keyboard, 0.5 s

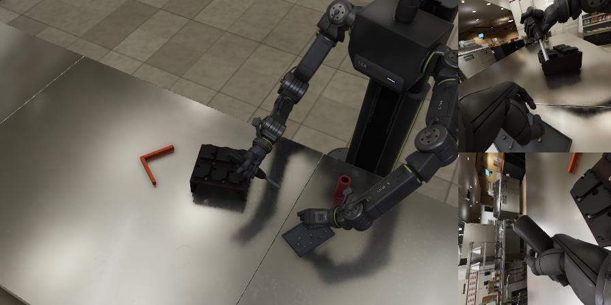R 46 1099 842, -5 -25 -97, -76 64 -12, 0, tips 30 53 87, 17 30 60, 5 28 59, -7 25 56, -18 24 55. L 252 1267 801, -10 88 46, 100 9 4, 5, tips 14 -27 90, 15 -52 92, 6 -37 62, -8 -34 55, -18 -33 50. Base. Camera 1326, 0 76 65, 100 0 0

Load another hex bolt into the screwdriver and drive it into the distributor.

L> d21 f12 s17 k10 e17 l1 x1
